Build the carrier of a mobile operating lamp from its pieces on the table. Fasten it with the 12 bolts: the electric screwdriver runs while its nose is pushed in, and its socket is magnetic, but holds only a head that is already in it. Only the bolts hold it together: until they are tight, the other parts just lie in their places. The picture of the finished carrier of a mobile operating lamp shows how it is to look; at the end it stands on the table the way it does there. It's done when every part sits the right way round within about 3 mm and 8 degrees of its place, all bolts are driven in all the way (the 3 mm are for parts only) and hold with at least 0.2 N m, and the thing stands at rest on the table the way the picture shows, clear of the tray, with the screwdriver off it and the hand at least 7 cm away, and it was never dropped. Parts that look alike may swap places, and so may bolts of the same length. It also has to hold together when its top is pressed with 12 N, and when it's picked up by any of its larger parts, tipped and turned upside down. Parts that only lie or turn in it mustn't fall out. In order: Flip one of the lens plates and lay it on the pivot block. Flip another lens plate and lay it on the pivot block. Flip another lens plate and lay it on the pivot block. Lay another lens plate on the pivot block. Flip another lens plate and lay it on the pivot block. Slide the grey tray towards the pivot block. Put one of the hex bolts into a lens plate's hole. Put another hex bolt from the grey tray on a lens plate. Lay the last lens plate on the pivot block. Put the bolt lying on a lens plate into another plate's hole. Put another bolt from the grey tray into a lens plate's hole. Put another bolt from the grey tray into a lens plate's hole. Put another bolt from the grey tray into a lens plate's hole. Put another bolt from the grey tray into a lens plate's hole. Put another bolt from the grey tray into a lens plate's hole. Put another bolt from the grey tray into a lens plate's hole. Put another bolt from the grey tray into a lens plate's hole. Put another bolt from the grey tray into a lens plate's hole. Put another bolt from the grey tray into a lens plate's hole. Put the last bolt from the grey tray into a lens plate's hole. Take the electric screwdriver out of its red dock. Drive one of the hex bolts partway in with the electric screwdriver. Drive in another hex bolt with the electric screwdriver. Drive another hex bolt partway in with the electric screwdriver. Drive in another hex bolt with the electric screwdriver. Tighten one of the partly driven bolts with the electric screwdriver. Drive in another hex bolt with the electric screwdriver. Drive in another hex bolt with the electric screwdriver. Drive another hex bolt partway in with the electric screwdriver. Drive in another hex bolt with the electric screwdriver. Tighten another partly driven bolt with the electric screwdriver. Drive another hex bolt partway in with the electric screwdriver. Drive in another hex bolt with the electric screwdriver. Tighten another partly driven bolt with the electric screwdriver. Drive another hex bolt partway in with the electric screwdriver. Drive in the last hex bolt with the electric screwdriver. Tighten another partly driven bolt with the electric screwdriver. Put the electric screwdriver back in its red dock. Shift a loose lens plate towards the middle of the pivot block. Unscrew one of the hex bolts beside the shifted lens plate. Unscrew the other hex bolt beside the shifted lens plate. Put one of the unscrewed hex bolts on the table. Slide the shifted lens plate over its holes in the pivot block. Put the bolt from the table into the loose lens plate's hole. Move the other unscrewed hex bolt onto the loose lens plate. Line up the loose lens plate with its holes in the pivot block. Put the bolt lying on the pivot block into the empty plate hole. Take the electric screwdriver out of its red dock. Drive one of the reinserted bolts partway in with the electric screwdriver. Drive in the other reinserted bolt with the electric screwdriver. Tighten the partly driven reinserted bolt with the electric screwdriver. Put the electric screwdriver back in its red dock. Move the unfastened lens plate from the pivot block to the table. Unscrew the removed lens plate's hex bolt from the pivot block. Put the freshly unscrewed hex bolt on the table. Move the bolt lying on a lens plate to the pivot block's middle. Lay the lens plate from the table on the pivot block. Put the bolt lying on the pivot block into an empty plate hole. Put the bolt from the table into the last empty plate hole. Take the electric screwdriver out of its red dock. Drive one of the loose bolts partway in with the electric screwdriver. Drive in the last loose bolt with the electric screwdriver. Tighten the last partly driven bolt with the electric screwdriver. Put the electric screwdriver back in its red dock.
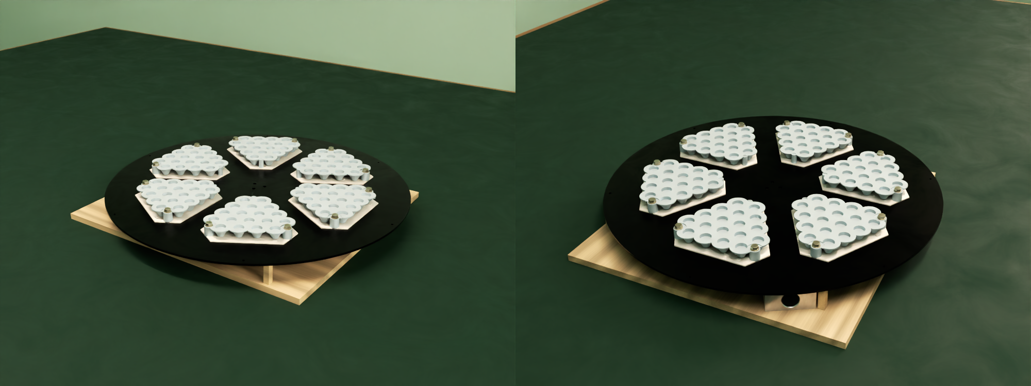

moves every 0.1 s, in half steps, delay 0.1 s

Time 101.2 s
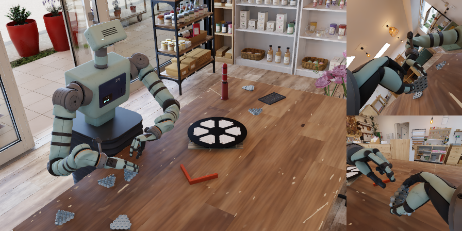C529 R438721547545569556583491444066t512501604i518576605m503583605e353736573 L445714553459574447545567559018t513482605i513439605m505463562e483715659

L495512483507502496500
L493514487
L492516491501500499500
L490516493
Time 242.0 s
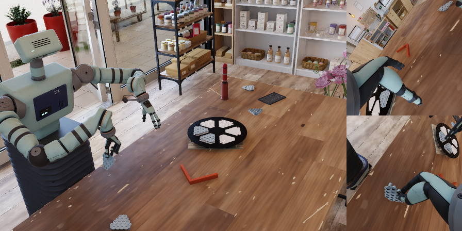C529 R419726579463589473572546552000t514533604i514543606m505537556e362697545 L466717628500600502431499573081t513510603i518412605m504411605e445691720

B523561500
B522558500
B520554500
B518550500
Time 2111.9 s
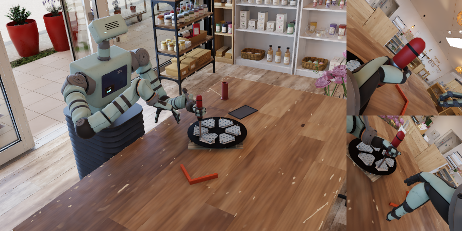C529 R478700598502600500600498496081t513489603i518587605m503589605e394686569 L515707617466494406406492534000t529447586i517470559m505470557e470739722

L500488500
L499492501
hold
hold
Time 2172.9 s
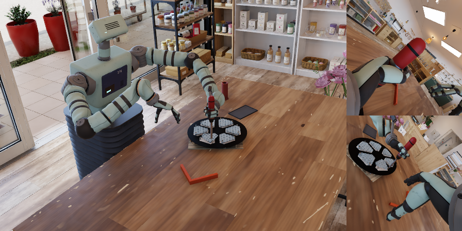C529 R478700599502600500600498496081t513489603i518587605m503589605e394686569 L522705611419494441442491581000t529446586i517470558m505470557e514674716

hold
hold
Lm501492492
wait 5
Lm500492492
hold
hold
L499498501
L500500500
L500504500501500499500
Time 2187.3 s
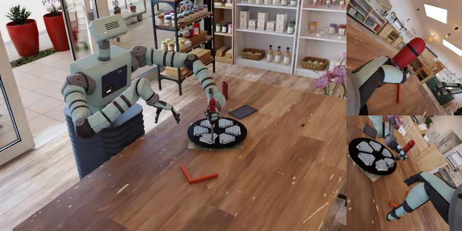C529 R478700599502600500600498496081t513489603i518587605m503589605e394686569 L523708610419496441442490581000t529447586i517470558m504470556e514675714

hold
hold
hold
hold
Lm500492493
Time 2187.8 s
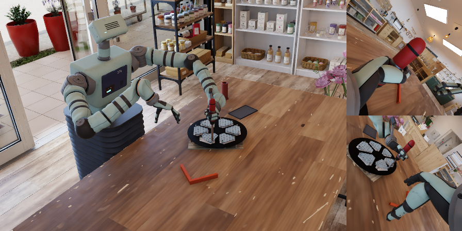C529 R478700599502600500600498496081t513489603i518587605m503589605e394686569 L523708610419496441442490581000t529447586i517470558m504470556e514675714

hold
hold
hold
hold
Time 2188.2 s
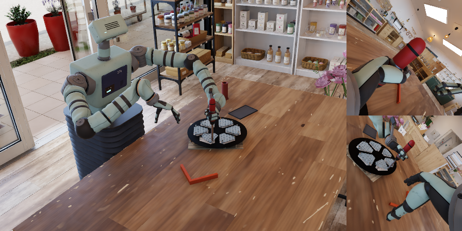C529 R478700599502600500600498496081t513489603i518587605m503589605e394686569 L523708610419496441442490581000t529447586i517470558m504470557e514675714

hold
hold
hold
hold
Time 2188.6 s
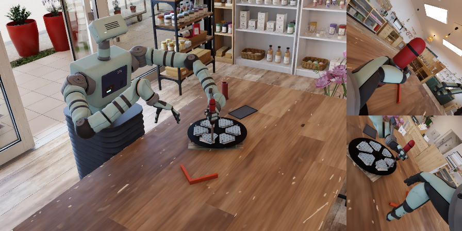C529 R478700599502600500600498496081t513489603i518587605m503589605e394686569 L523708610419496441442490581000t529447586i517470558m504470557e514675714

hold
Li502492490
hold
hold
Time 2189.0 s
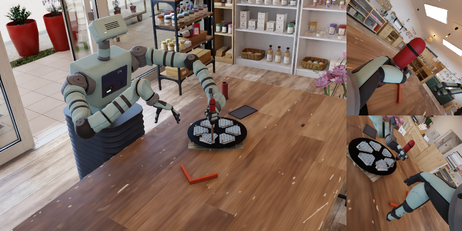C529 R478700599502600500600498496081t513489603i518587605m503589605e394686569 L523708610419496441442490581000t529447586i517470558m504470557e514675714

hold
hold
hold
hold
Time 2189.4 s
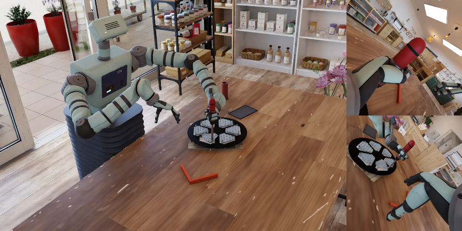C529 R478700599502600500600498496081t513489603i518587605m503589605e394686569 L523708610419496441442490581000t529447586i517470558m504469557e514675714

hold
Li501492489
hold
hold
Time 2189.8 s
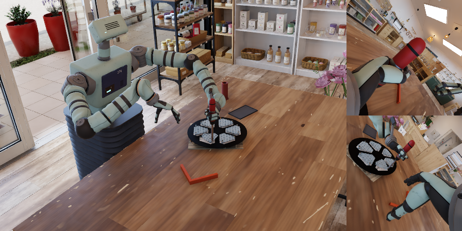C529 R478700599502600500600498495081t513489603i518587605m503589605e394686569 L523708610419496441442490581000t529447586i517470558m504469557e514675714

hold
Lm501492492
hold
hold
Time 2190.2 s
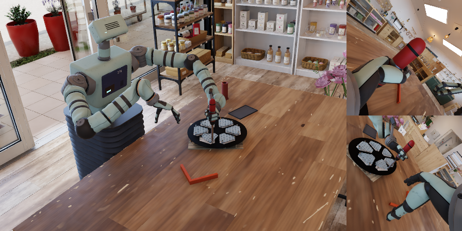C529 R478700598502600500600498496081t513489603i518587605m503589605e394686569 L523709610419495441442490581000t529446586i516470558m505469557e514675714

hold
hold
Lm500492492
hold
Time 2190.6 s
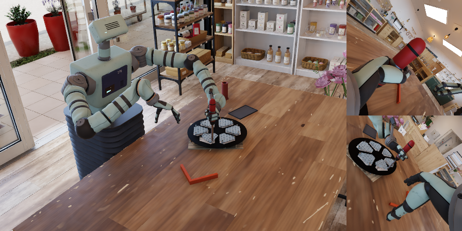C529 R478700598502600500600498496081t513489603i518587605m503589605e394686569 L523709610419495441442490581000t529446586i516470558m505469557e514676714

hold
hold
hold
Li502492489
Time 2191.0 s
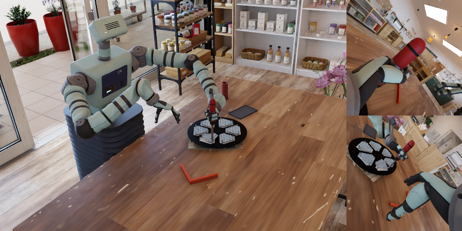C529 R478700598502600500600498496081t513489603i518587605m503589605e394686569 L523709610419495441442490581000t529446586i516470558m505469557e514676714

hold
hold
hold
hold
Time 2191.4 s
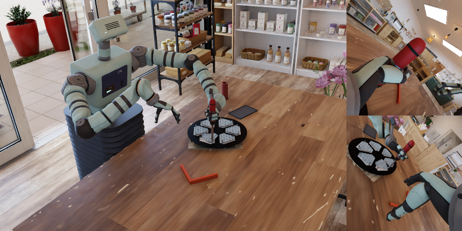C529 R478700598502600500600498496081t513489603i518587605m503589605e394686569 L523709610419495441442490581000t529447586i517470558m505469557e514676714

hold
hold
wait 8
L497494500500496497500i501492489
L500494500500490497500
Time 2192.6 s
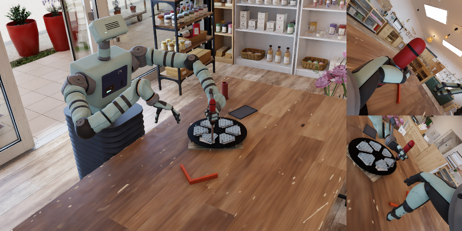C529 R478700598502600500600498496081t513489603i518587605m503589605e394686569 L524709610420495440441490580000t529447586i517470558m505470557e514676715

L500494500501484499500
L499494499501480499500m500492491
L501494496500478497500
L503496494499476499500
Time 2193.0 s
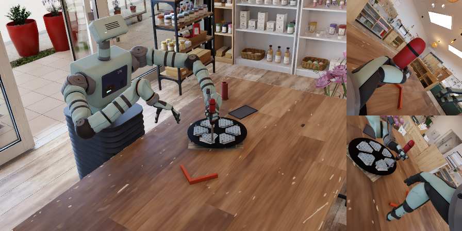C529 R478700599502600500600498496081t513489603i518587605m503589605e394686569 L525708609429495430430490571000t529446586i516470558m505470557e515678719

L501496496500476500500
L501496496501478499500m500492492
L501494496500478497500
L500496494499478499500
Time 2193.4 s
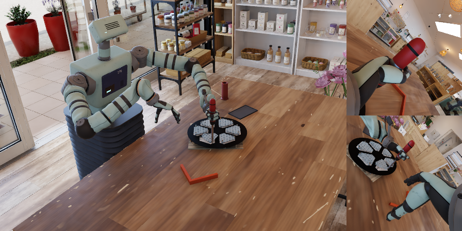C529 R478700598502600500600498496081t513489603i518587605m503589605e394686569 L526709608443495418419490557000t529446586i516470558m504470556e514688725

L497494494500478500500i502492489
L494492494500480497500
L501494499499480499500
L507496501499476501500
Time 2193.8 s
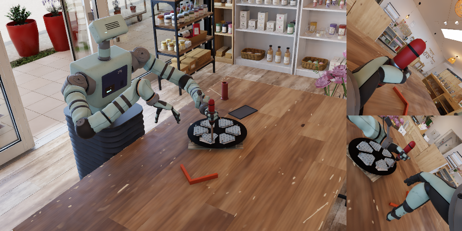C529 R478700599502600500600498495081t513489603i518587605m503589605e394686569 L527708607455496411411491545000t529447586i517470558m504470556e499717724

L504498499499474501500
L504498496497474500500
L503498497499478499500
L501498499500484500500m500492493
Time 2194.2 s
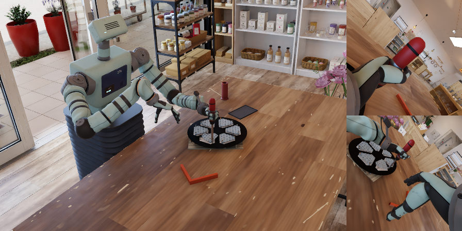C529 R478700598502600500600498496081t513489603i518587605m503589605e394686569 L529708607472496404405491528000t529446586i517469558m504470556e483730716

L500498497499490501500
hold
L497498500
hold
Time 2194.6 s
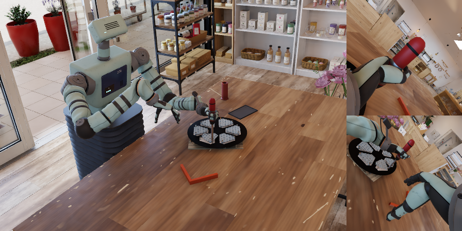C529 R478700598502600500600498495081t513489603i518587605m503589605e394687569 L530708607476496403403491524000t529446586i517469558m504470556e480732714

hold
hold
hold
Li501492489
hold
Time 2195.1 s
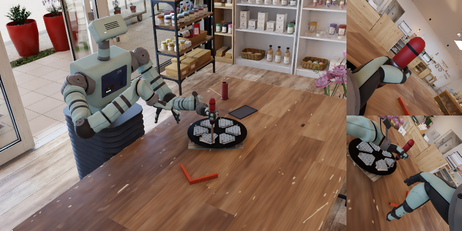C529 R478700598502600500600498495081t513489603i518587605m503589605e394687569 L530708607476496403403491524000t529446586i517469558m504470556e480732713

hold
hold
hold
Lm501492493
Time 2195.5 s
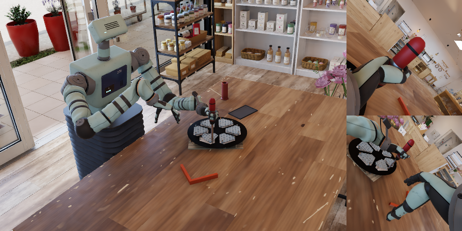C529 R478700598502600500600498495081t513489603i518587605m503589605e394687569 L530708607476496403403491524000t529446586i517469558m504470556e480732713

hold
hold
Lm500492493
hold
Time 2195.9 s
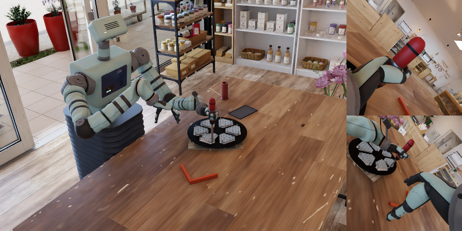C529 R478700598502600500600498496081t513489603i518587605m503589605e394687569 L530708607476496403403491524000t529446586i517469558m505470557e480732713

hold
hold
hold
hold
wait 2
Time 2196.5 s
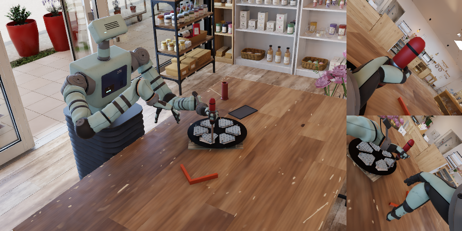C529 R478700598502600500600498495081t513489603i518587605m503589605e394686569 L530708607476496403403491524000t529446586i517469558m505469557e480732713

Li501492490
hold
hold
Lm499492493
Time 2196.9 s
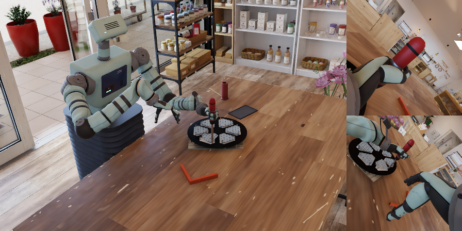C529 R478700598502600500600498495081t513489603i518587605m503589605e394686569 L530708607476496403403491524000t529446586i517469558m505469557e480732713

hold
hold
hold
hold
hold
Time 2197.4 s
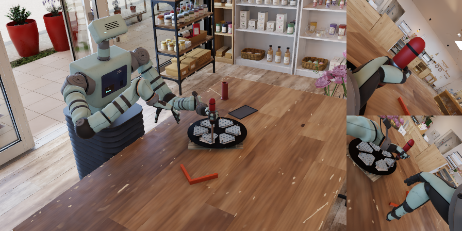C529 R478700598502600500600498495081t513489603i518587605m503589605e394686569 L530708607476496403403490524000t529446586i517469558m504469557e479732713

Lm501492493
hold
hold
Li501492489
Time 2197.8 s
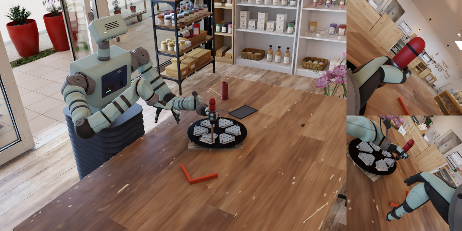C529 R478700598502600500600498495081t513489603i518587605m503589605e394686569 L530708607476496403403490524000t529446586i517469558m505469557e480732713

hold
Lm500492492
hold
hold
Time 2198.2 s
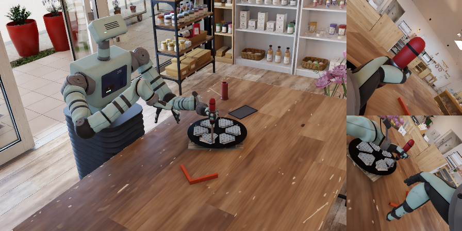C529 R478700598502600500600498496081t513489603i518587605m503589605e394686569 L530708607476496403403491524000t529446586i517469558m505469557e480732713

hold
hold
hold
hold
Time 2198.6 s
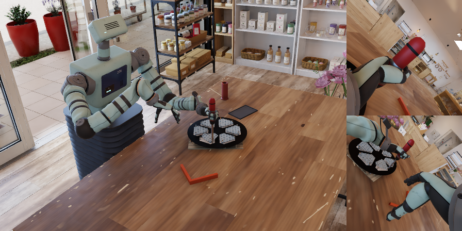C529 R478700598502600500600498495081t513489603i518587605m503589605e394686569 L530708607476496403403491524000t529446586i516469558m505469557e480732713

hold
hold
hold
hold
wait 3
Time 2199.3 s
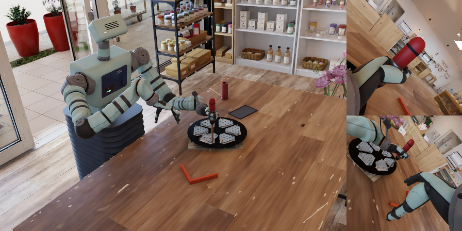C529 R478700598502600500600498495081t513489603i518587605m503589605e394686569 L530708607476496403403491524000t529446586i516469558m505469557e480732714

hold
hold
hold
hold
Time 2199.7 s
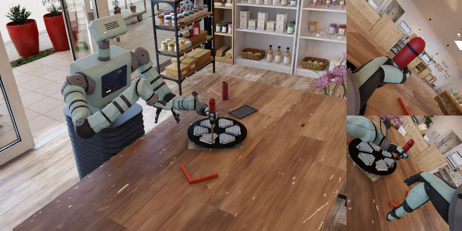C529 R478700598502600500600498495081t513489603i518587605m503589605e394686569 L530708607476496403403491524000t529446586i516469558m505469557e480732713

hold
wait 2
L496496499
L496494499
L496490499
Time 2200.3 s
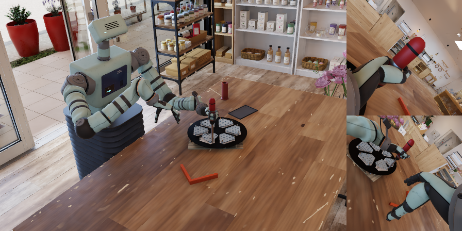C529 R478700598502600500600498495081t513489603i518587605m503589605e394686569 L530708607476496403403491524000t529446586i516469558m505469557e480732713

L494488497
L494482500
L496480501m500492493
L496482501
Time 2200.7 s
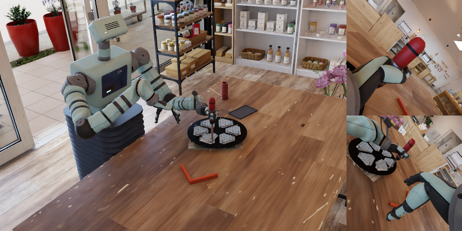C529 R478700598502600500600498496081t513489603i518587605m503589605e394686569 L530706606476495403403490524000t529446586i516469558m505469557e480732713

L497484500i502492489
hold
hold
hold
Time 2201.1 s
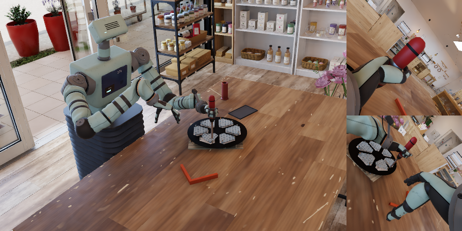C529 R478700598502600500600498495081t513489603i518587605m503589605e394686569 L530705606476495403403491524000t529446586i517469558m504469557e480731712

hold
hold
hold
hold
hold
hold
hold
hold
hold
hold
hold
hold
Li501492489m500492492
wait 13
Lm501492493
hold
hold
hold
hold
hold
hold
hold
hold
hold
Li501492490m500492492
hold
hold
hold
hold
hold
hold
hold
hold
Lm500492493
Li502492490
hold
hold
hold
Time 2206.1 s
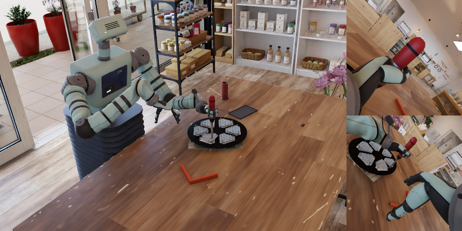C529 R478700598502600500600498495081t513489603i518587605m503589605e394686569 L530705606476495403403491524000t529446586i517469558m505469557e480731712

hold
hold
hold
hold
Li501492489m500492492
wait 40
Lm501492493
hold
hold
hold
hold
hold
hold
hold
Lm500492492
hold
hold
hold
hold
hold
Lm500492493
hold
hold
hold
hold
hold
hold
hold
hold
hold
hold
hold
hold
hold
hold
hold
hold
Lm499492492
hold
hold
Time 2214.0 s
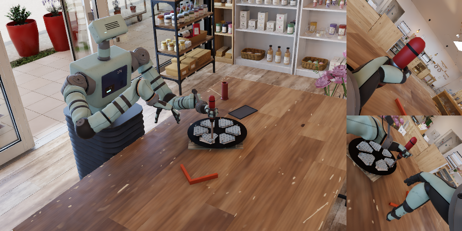C529 R478700598502600500600498496081t513489603i518587605m503589605e394686569 L530705606476495403403491524000t529446586i517469558m504469557e480731712

Lm500492492
hold
hold
Lm501492492
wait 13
Lm501492493
hold
hold
hold
hold
Lm500492493
hold
hold
hold
hold
hold
Lm500492492
hold
Li502492490
hold
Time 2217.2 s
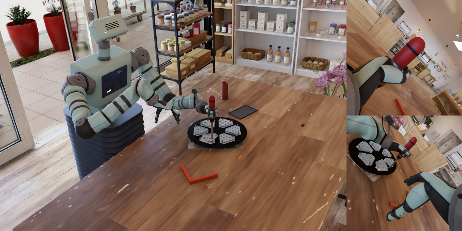C529 R478700598502600500600498495081t513489603i518587605m503589605e394686569 L530705606476495403403491524000t529446586i517469558m505469557e480731712

hold
hold
hold
hold
hold
hold
hold
hold
Li501492489
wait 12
Lm499492493
hold
hold
hold
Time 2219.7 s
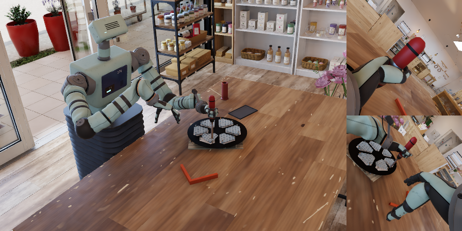C529 R478700598502600500600498495081t513489603i518587605m503589605e394686569 L530705606476495403403491524000t529446586i517469558m504469557e480731712

hold
Lm501492492
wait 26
Lm501492492
hold
hold
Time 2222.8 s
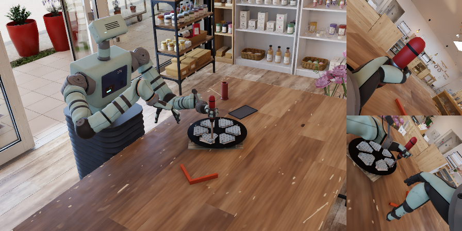C529 R478700598502600500600498495081t513489603i518587605m503589605e394686569 L530705606476495403403491524000t529446586i517469558m505469556e480731712

hold
hold
hold
hold
hold
hold
Lm500492493
hold
hold
hold
hold
hold
hold
hold
hold
hold
Li501492490m500492492
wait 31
Li502492489
hold
hold
hold
hold
hold
hold
hold
Li501492489
hold
hold
hold
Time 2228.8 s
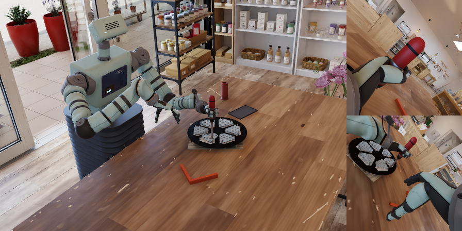C529 R478700598502600500600498495081t513489603i518587605m503589605e394686569 L530705606476495403403491524000t529446586i517469558m504469557e480731712

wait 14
Lm500492493
hold
hold
hold
hold
Li501492490
hold
hold
hold
Lt500499499
hold
hold
hold
hold
Lm500492492
hold
hold
hold
hold
hold
hold
hold
hold
Lm501492492
hold
Li502492490
hold
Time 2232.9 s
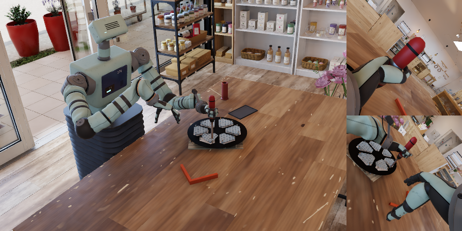C529 R478700598502600500600498496081t513489603i518587605m503589605e394686569 L530705606476495403403491524000t530446586i517469558m505469556e480731712

hold
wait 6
L503494503m500492492
L511494500500496500500
L524494499500494500500
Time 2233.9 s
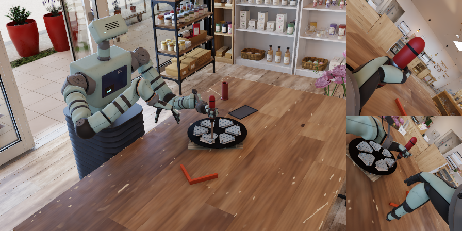C529 R478700598502600500600498496081t513489603i518587605m503589605e394686569 L531704606477495403403491524000t530446586i517469558m505469556e480731712

L540492498501490499500i501492489
L545492495503488500500
L543496492501490501500
L530498493501492499500
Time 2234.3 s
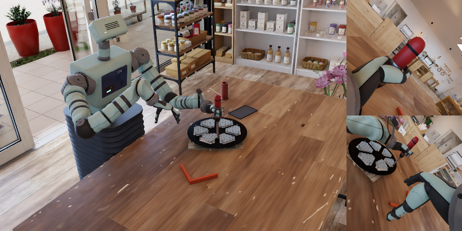C529 R478700598502600500600498495081t513489603i518587605m503589605e394686569 L540704605483495402402490517000t530447586i517469558m505470556e483728708

L516498499501494499500m500492493
Li501492490
hold
hold
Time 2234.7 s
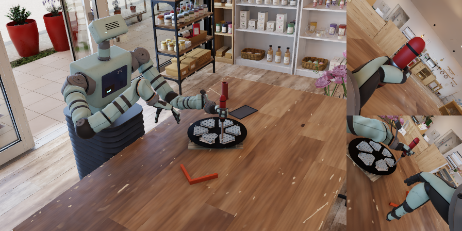C529 R478700598502600500600498496081t513489603i518587605m503589605e394686569 L543704604486495401401490514000t530446586i517469558m505469557e482727706

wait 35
Lm500492492
hold
hold
hold
hold
hold
hold
hold
hold
hold
hold
hold
L499498504
L499500504
